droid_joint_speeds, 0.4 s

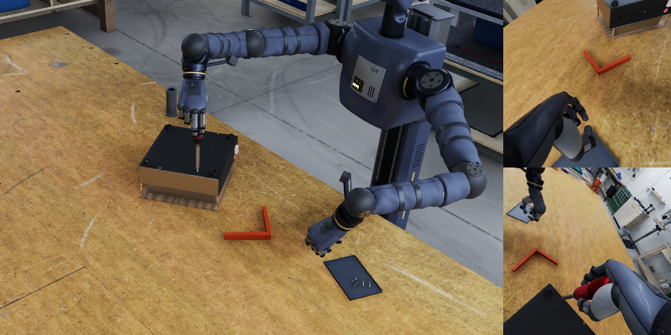R joints 93 8 -65 39 87 -79 -29, 702 -41 269, -4 -7 -100, 51 85 -8, 22, tips 15 29 124, 23 65 125, 6 66 124, -10 43 56, -22 41 51. L joints 56 60 -58 82 95 -74 -9, 524 341 59, -42 -13 -90, -81 51 30, 2, tips 17 -34 107, 18 -60 108, 7 -44 74, -10 -41 66, -21 -39 59. Torso joints 620. Base. Camera 1475 1273 1152, -49 -67 -55, -83 56 6

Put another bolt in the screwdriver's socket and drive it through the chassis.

[0.00, 0.00, 0.00, -0.01, 0.00, 0.00, 0.00, 0.93, 0.000, 0.000, 0.000, 0.000, -0.002, -0.001, 0.000, 0.000, 0.000, 0.000, 0.000, 0.000, 0.000, 0.000, 0.000, -0.03, -0.02, 0.08, -0.67, 0.42, -0.14, -1.33, 0.98, 0.000, 0.000, 0.000, 0.000, 0.000, 0.000, 0.000, 0.000, 0.000, 0.000, 0.000, 0.000, 0.000, 0.000, 0.000, -0.003, 0.000, 0.000, 0.000]
